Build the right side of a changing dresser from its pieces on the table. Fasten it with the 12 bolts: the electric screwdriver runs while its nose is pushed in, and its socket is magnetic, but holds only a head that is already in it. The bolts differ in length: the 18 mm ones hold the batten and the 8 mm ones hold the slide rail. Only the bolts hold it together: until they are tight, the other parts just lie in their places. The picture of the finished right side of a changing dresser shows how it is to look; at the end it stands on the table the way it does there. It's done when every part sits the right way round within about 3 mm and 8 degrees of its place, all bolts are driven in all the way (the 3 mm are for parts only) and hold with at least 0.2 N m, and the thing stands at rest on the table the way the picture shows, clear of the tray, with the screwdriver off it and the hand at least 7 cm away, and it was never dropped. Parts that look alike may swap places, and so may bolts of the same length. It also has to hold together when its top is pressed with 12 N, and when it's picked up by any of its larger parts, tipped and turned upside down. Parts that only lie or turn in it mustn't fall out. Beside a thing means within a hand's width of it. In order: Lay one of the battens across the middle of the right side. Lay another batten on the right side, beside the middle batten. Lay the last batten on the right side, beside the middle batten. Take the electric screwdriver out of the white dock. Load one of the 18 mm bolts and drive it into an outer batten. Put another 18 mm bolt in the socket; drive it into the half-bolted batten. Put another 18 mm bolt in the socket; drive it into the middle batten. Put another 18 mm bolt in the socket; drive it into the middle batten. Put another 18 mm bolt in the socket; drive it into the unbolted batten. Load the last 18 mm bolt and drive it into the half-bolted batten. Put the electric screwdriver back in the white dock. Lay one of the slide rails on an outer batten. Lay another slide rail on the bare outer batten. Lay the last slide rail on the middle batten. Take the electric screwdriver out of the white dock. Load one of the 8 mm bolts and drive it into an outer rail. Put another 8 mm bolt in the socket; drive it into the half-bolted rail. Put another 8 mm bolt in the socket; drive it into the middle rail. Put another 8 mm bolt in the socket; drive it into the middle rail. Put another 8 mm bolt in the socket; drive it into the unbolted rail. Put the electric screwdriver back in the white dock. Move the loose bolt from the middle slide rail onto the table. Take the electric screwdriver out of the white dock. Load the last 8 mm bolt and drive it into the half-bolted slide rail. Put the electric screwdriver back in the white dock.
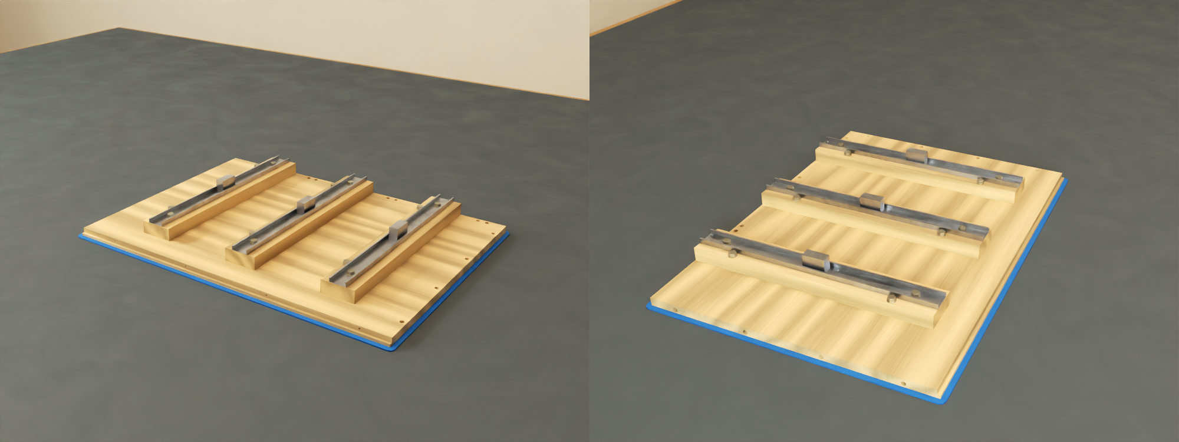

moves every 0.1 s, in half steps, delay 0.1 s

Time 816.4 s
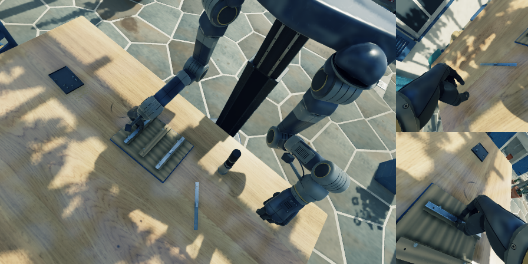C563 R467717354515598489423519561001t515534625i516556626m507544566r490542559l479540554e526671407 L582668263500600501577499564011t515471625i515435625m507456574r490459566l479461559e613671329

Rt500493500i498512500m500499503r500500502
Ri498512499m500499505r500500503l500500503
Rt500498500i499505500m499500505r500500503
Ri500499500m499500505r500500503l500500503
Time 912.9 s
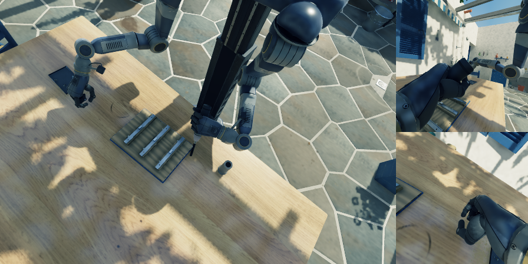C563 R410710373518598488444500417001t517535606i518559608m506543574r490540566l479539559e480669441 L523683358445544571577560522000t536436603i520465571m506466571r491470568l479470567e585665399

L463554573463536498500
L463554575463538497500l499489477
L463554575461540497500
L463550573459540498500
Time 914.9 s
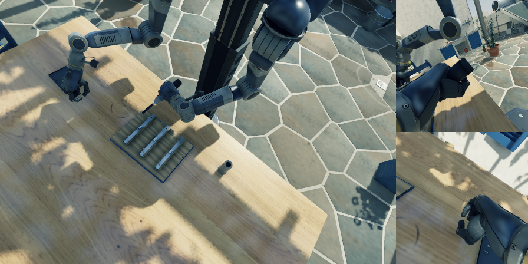C563 R401709382517598488444500417001t517535606i518559608m506543574r490540566l479539559e472669448 L495710404492586550562544435000t535436603i519465571m506466571r491470567l479470567e584670389

R501500502 L500498500m499491485 B499446500
B499448500
B499454500
B500464500
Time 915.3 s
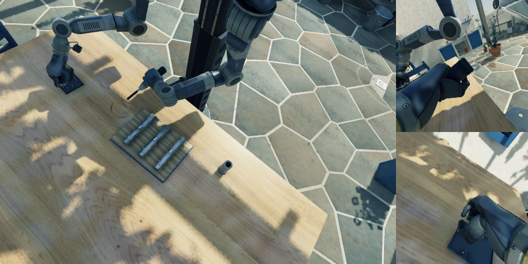C563 R382710398518598488444500417001t517535606i518559608m506543574r490540566l479539559e454669464 L477711421492586550562543434000t535436603i519465571m505466571r491470567l479470567e566670404

B500476499
Lr500490481 B500489499
hold
Lm500492485
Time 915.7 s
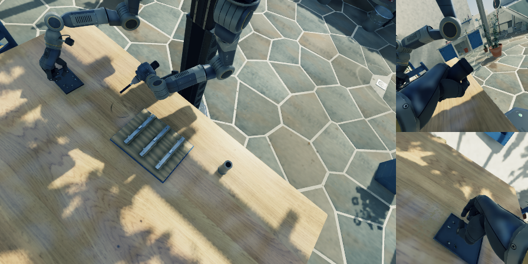C563 R375710404518598488444500417001t517535606i518559608m506543574r490540566l479539559e445669471 L470711426492586550561543434000t535436603i519465571m505466571r491470567l479470567e557670412

Lt499490493
hold
hold
hold
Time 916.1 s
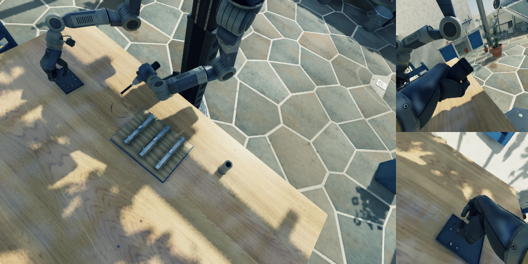C563 R376710404518598488444500417001t517535606i518559608m506543574r490540566l479539559e445669471 L471710426492586550562544434000t536436603i520465571m505466571r491470567l479470567e557670412

hold
hold
Ll498489478
Lm500491485
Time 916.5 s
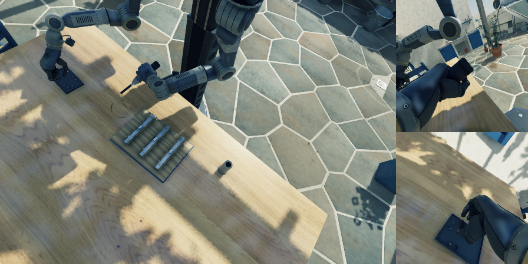C563 R375710404517598488444500417001t517535606i518559608m506543574r490540566l479539559e445669471 L470710426492586550561544434000t536436603i520465571m505466571r491470567l479470567e557670412

Lr499490482
R501504497 Lt498490493i502492485
R501508496
R502510495
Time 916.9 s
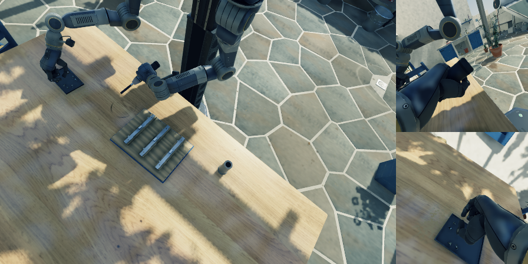C563 R375710403518598488444500417001t517535606i518559608m506543574r490540566l479539559e445669471 L470710426492586550562544434000t536436602i520465571m505466571r491470568l479471567e557670412

R502508495 Ll499489477
hold
Lt497490494
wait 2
Lt498490494i501492485
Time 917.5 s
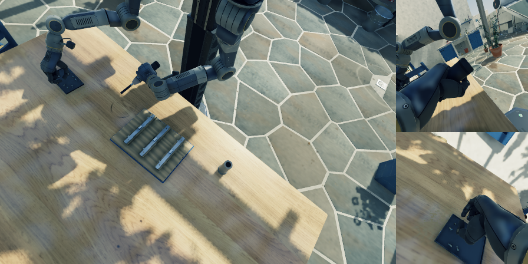C563 R375712402518598488444500417001t517535606i518559608m506543574r490540566l479539559e445669471 L470710426492586550562544434000t536436603i520465571m506466571r491470568l479471567e557670412

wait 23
Lm501491485
hold
R502500499
R500510500
R501524502
R503538501 Lm500491485
R503548501500498500500
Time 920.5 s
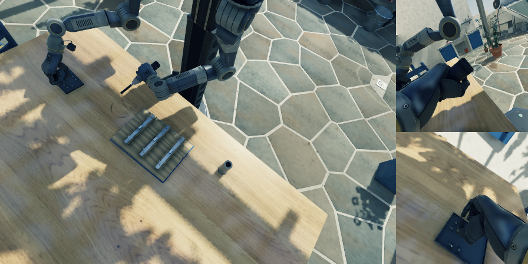C563 R375716402518598488444500417001t517535606i518559608m506543574r490540566l479539559e445669471 L470710426492586550562544434000t536436603i520465571m506466571r491470568l479471567e557670412

R503544501
R503532501
R503520503499492503500
R504510505500482500500 Lm499491486r500490482
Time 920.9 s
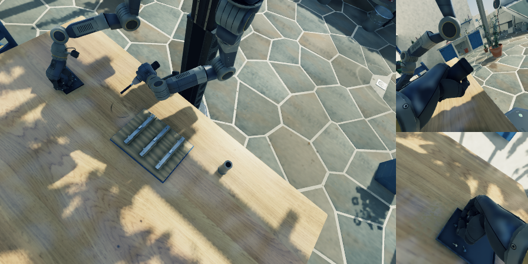C563 R375725403518598488446500416001t517535606i518559608m506543574r490540566l479539559e445669470 L470710426492586550562544434000t536436603i520465571m506466571r491470568l479471567e557670412

R502502506500468500500
R504500505500456500500
R501500504500456500500
R498500501500462500500
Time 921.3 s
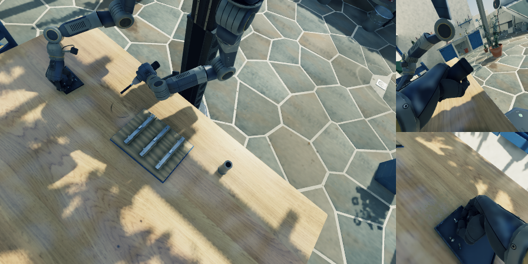C563 R376726404520598494470500405001t517535606i518559608m506543574r490540566l479539559e438666470 L470710426492586550562544434000t536436603i520465571m505466571r491470568l479471567e557670412

R497500499500474500500
R497500499
R498504501
R500506500 Lm500492485
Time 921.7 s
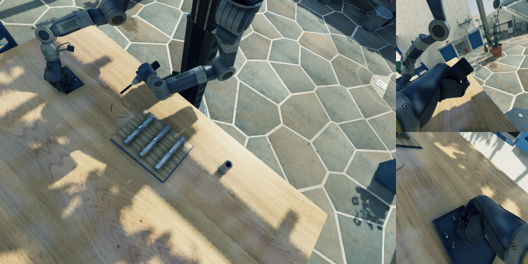C563 R375726404521598497485500401001t517535606i519558608m506543574r490540566l479539559e430663469 L470710426492586550561544434000t536436603i520465571m505466571r491470568l479471567e557670412

R500506500
hold
Ri499502500
Lr499490481
Ri499503501
hold
Rt501499501i499503502
Lt499490493
hold
Rt500499501i498504502
hold
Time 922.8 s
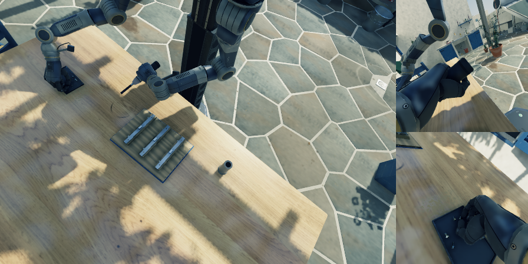C563 R375727404521598496485499401000t518535606i518558607m506543574r490540566l479539559e430663469 L471710426492586550561544434000t536436602i520465571m505466571r491470568l479471567e557670412

hold
Rt500504501i500497502
R503506501i500496501 Lt498490494
R506506500t500504500
R508506499i501495500
R509506501t499498500i500499500
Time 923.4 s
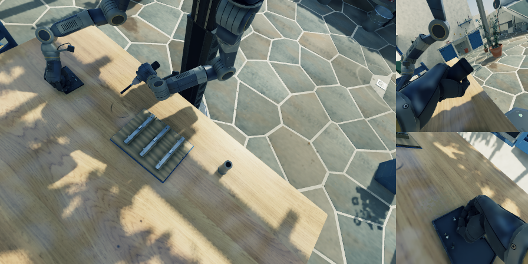C563 R375727403521598496485499401000t518539606i519555608m506543574r490540566l479539559e430663469 L470711426492586550562544434000t536436603i520465571m505466571r491470568l479471567e557670412

Rt500500499i501498499m500501499r500500499l500500499
Rt500502499i500498499m500500497r500500497l500500497
R507504502i500497499 Lt497490494
R507504502500500500500m500500497r500500497
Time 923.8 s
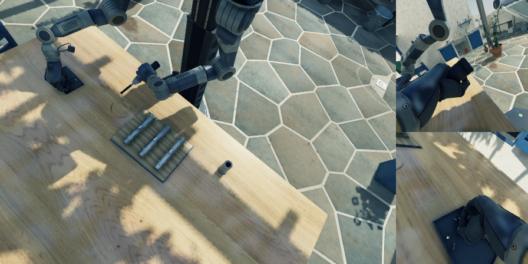C563 R375727403521598496485500401000t517539605i519552607m506543572r490540564l479539558e430663469 L470710426492586550562544434000t536436603i520465571m505466571r491470568l479471567e557670412

Rm500500497r500500497l500500498
Rm500500497l500501498
Rt501503499m500500497r500500497l500501498 Lm500492484
R505502502t501505498i501496498m500500497r500500497l500501498
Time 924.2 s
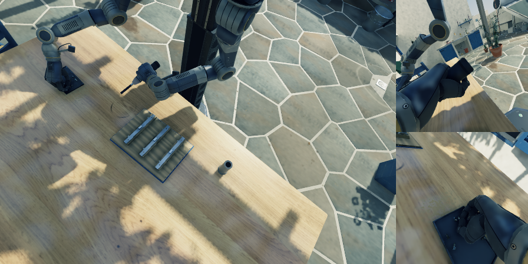C563 R375727403520598496485499401000t517539605i519552607m506543568r490540561l479540555e431663469 L470710426492586550562544434000t536436603i520465571m505466571r491470568l479471567e557670412

R505498502i501495498m500500497l500501498
R504492501m500500497r500501498l500501498
R503484501i501495497r499501498l500501498 Lt498490493
R503480501t501506497i501495497m500501498
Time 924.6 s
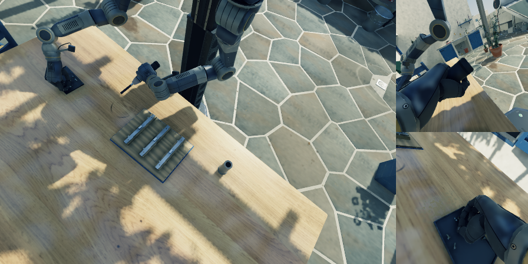C563 R376726403521598496485500401000t517539606i519552608m507543565r490541558l478541552e431664469 L470710426492586550562544434000t536436603i520465571m505466571r491470568l479471567e557670412

R503482501r500501498
R502488499m500501499l500500499
R502494499r500501499
Rr499501499
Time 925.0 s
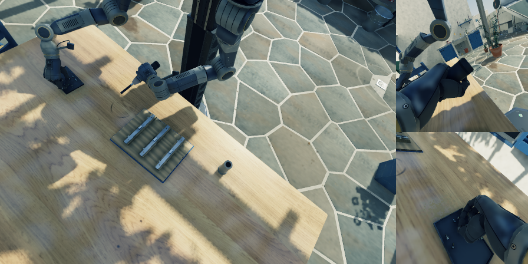C563 R376723404521598496485500401000t518540606i520552608m507545563r490542556l478542551e431664470 L470710426492586550562544434000t536436602i520465571m505466571r491470568l479471567e557670412

hold
hold
Rr500501500
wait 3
R504494501500498500500 L502502499
R510486498500496500500 L504512499
R523476492500490500500 L504528499
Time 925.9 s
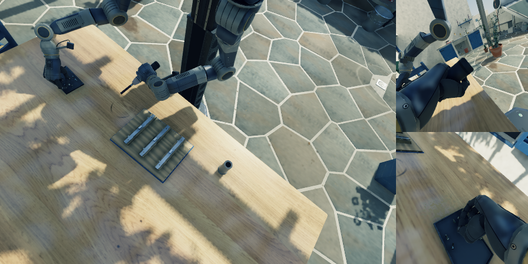C563 R376722403521598497486500401000t518540606i520552608m507545563r490543556l478542551e431664470 L470711426492586550561544434000t536436602i520465571m505466571r491470568l479471567e557670412

R543466484500480500500 L504548499500498500500
R564462477500472500500e506502504 L503556497
R582468473499466498500 L502552493
R589476470499464498500 L497542492
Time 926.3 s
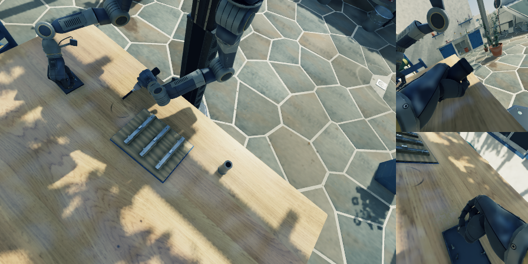C563 R387715400521598500503500400000t518540606i520552608m507545563r490543556l478542551e433664470 L471722425492586551562544435000t536436602i520465571m505466571r491470568l479471567e556670410

R595486468501464497500 L498530494
R595494470501464497500 L499518496
R594500470499464498500 L499510498m501491485
R592506471499464498500 L502506499r499490482
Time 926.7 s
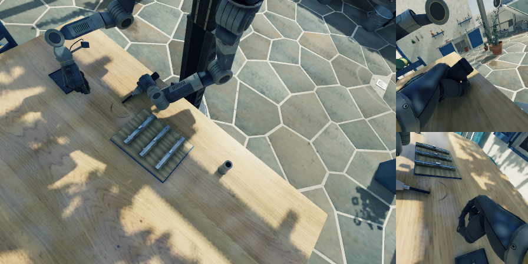C563 R407713393521597507530500405000t518540606i520552608m507545563r490543556l478542551e437666469 L470728424491586550562544435000t536436602i520465571m505466571r491470568l479471566e553671407

R594514470499464498500
R592522471499464498500
R586532473499464498500
R574540475499470498500t501505497 Lm500492485
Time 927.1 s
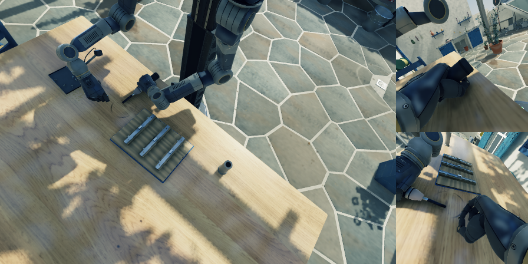C563 R427717387520597512556499417000t518540606i520552608m507545563r490543556l478542551e439667466 L470729424491587549561544434000t536435602i520465571m506466571r491470568l479471566e554671407

R553542481499480498500
R533538490499488498500
R516528496498494501500
R504518499498498501500
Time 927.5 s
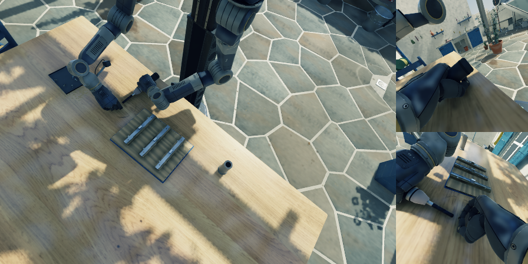C563 R438726383519597515567499426000t518540606i520552608m507545563r490543556l478542551e438666461 L470729424491587549561543434000t536435602i520465571m506466571r491470568l479471566e554671407

R503510501 Lm500491485
hold
hold
hold
Lm499491485
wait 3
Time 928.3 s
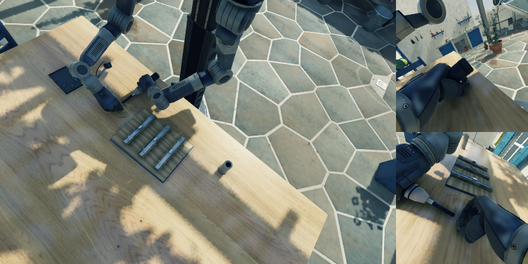C563 R438728383518597515568498426000t518539605i520552607m507545563r490543556l478542551e438666461 L470729424491587549561543434000t536435602i520465571m505466571r491470568l479471566e553671407

hold
hold
hold
hold
Li502492485m500491485
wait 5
L500500500
L497498497
L494496494
L492494495m500491485
L494494494
R501500502 L496496495
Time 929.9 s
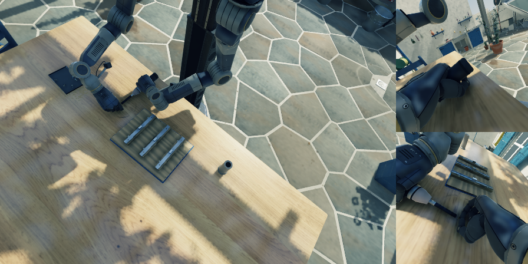C563 R438728383519597515568498426000t518539605i520552607m507545563r490543556l478542551e438666461 L468729423491587549562543434000t536436602i520465571m505466571r491470568l479471566e553671405

L496498495
L496498495r500490482
L496498495
R503500501 L494498494
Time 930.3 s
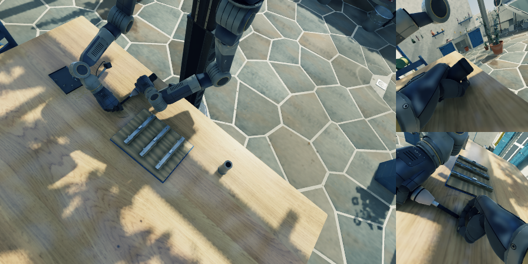C563 R438727383518597515567498426000t518539605i520552607m507545563r490543556l478542551e438666461 L467728422491586550562544435000t536436602i520465571m505466571r491470568l479471566e551671404

L493498492
L495498491
L495498493
L495496493
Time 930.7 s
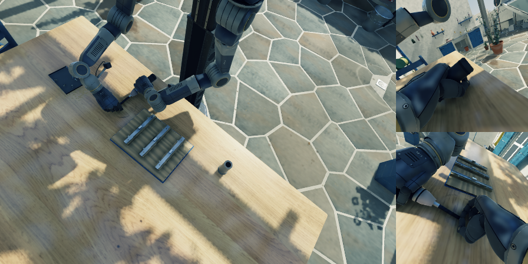C563 R437727383518597514567498426000t517539605i520552608m507545563r490543556l478542551e438666461 L466728421491586550562544434000t536436602i520465571m505466571r491470568l479471566e551671402

L495496493
L495496491
R506498504
Li501491485
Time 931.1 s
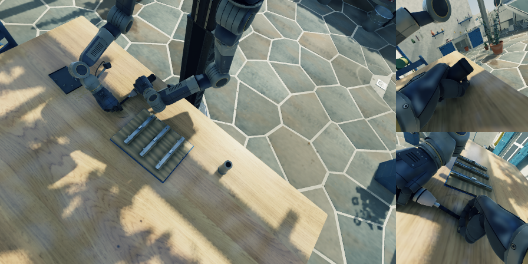C563 R437727383519597514567498426000t516540605i520552608m507545563r490543556l478542551e438666461 L466728421492586550562544434000t536436602i520465571m506466571r491470568l479471566e550671402

Rt503505498i501494496 L498496494r499490481
L498494494
R508496504
Re495500504 L498496494
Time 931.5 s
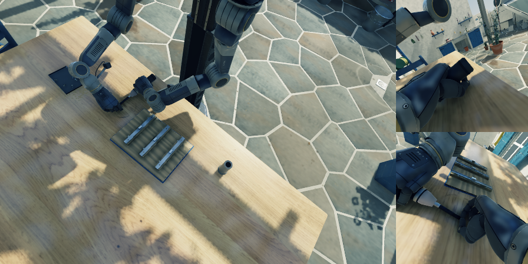C563 R437727383518597514567498426000t516540605i520552608m507545563r490543556l478542551e438666461 L466728421492586550562544434000t536435602i520465571m506466571r491470568l479471566e550671402

L501496496
L502496499
L502496499
R506500504i501495496 L503496501
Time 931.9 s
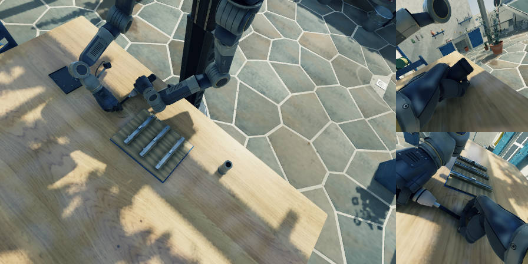C563 R437727383519597515567498426000t516540606i520552608m507545563r490543556l478542551e437666461 L466728421492586550562544434000t536435602i520465571m506466571r491470568l479471566e551671403

Rt501502499i500498498
Rt499500500i500501500
Rt500498500i500502500 L499498498
Rt500496500i500503500
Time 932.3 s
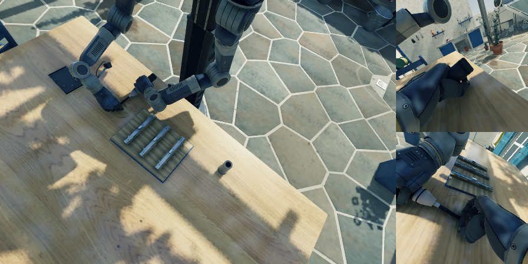C563 R438727383519597515567498426000t516540605i520553608m507545563r490543556l478542551e438666461 L467728421492586550562544435000t536435602i520465571m505466571r491470568l479471566e551671403

Rt501495500i500504500
Rt501496501
Rt500498500
Rt500501500i499502500m500499502r500499502l500499501
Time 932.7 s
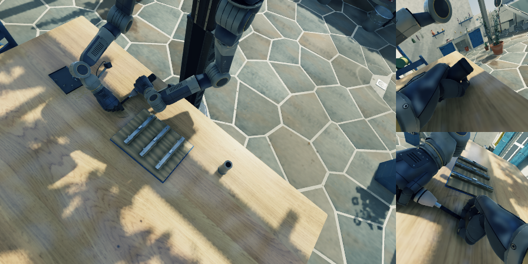C563 R438727383519597515567498426001t516535606i520557608m507545563r490543556l478542551e438666461 L466728421492586550562544435000t536435602i520465571m505466571r491470568l479471566e551671403

Rt500501500m500499503
Rt501500500m500499506r500498504l501499503
Rt501499501m500500506r500499504 Lr499490482
R500494500m500500506l501499506
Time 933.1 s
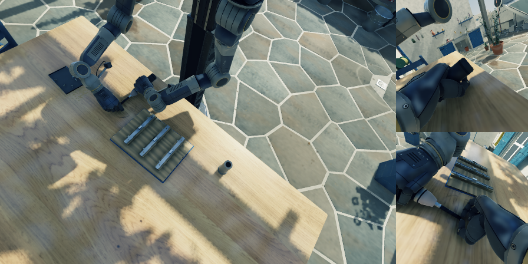C563 R438727383519597515567498426001t516536606i519559608m507544566r490542558l478541552e438666461 L466728421492586550562544435000t536435602i520465571m505466571r491470568l479471566e551671403

R501482502m500500505r500500502 L506494506
R501468502i499500500r500500502l500500503 L512492510
R503460501r500500502l500500502 L516484515
R503456501r500500502 L517474517
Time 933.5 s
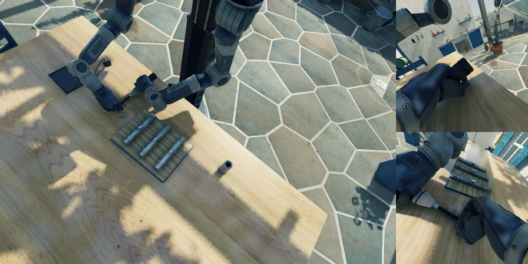C563 R438725383519597515567498426002t517534607i519559608m507543573r490541562l479540557e438667462 L467727422492586550562544435000t536435602i520465571m505466571r491470568l479471566e552671404

R501468502r500500502 L517468517
Rr500500502 L516468515
Rl500499501 L510476509
Rm500500501r500499501
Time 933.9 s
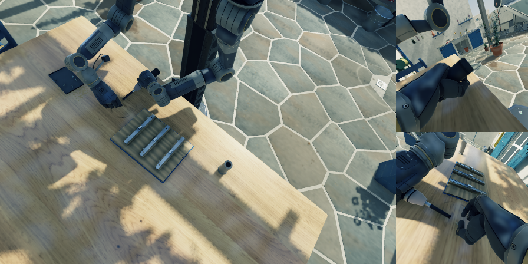C563 R438717383519597515567498426002t517534607i518559608m507543574r490541564l478540559e438666462 L471721426492586550562544435000t536435602i520465571m505466571r491470568l479471566e556670410

Rr500499501
hold
hold
hold
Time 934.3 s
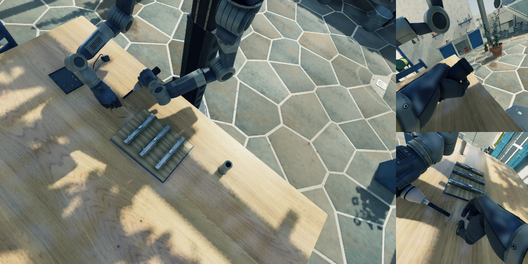C563 R438717383519597515567498426002t517534607i518559608m507543574r490540566l478539560e438666462 L471720426492586550562544435000t536435602i520465571m505466571r491470568l479471566e556670411

hold
hold
hold
hold
hold
hold
hold
hold
hold
hold
hold
hold
hold
hold
hold
hold
hold
hold
hold
hold
Li502492485
hold
hold
hold
Ll499489478
hold
hold
hold
hold
hold
hold
hold
hold
hold
hold
hold
hold
hold
hold
hold
hold
hold
Li501492485m500491486
hold
hold
hold
hold
hold
hold
hold
hold
hold
Lm500491485
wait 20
Lm500492485
hold
hold
hold
hold
hold
hold
hold
hold
hold
hold
hold
hold
hold
hold
hold
hold
hold
hold
Li502492485
hold
hold
hold
hold
hold
Lm499492484
hold
hold
hold
hold
hold
hold
hold
Lm500491485
hold
hold
hold
hold
hold
Lr500490481
hold
Li501491485
hold
hold
hold
hold
hold
hold
Lm500491485r499490482
hold
hold
hold
hold
hold
hold
hold
R503494501500504500500 L503490501
R501486502501510502500 L504478499
R498482501499516503500 L510466492
R496478499499522503500 L522458479
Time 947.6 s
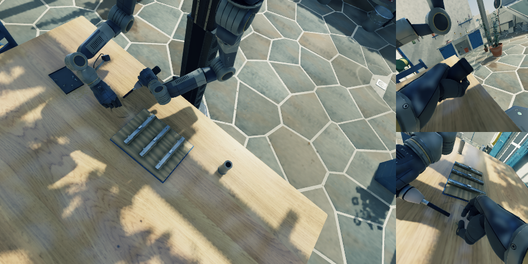C563 R438716383519597514565499424002t517534607i518559608m507543574r490540566l478539560e439667463 L471718426492586551562544435000t536435602i519465571m505466571r491470568l479471566e557670411

R498482501499522504500 L537458461
R498490501499518504500 L554468442
R498496501501512502500 L564480430
L568488424
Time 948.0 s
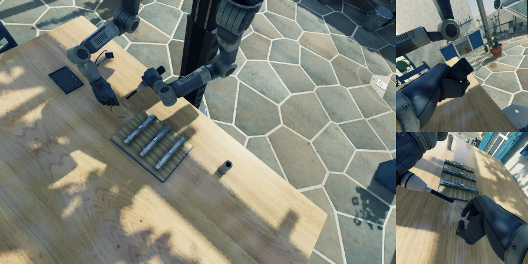C563 R437713383518598511552499415002t517534607i518559608m507543574r490540566l478539560e444669466 L479710418491586550562544435000t536435602i519465571m505466571r491470567l479471566e558668416

L562486431
L547478441
L520464461
L488446485
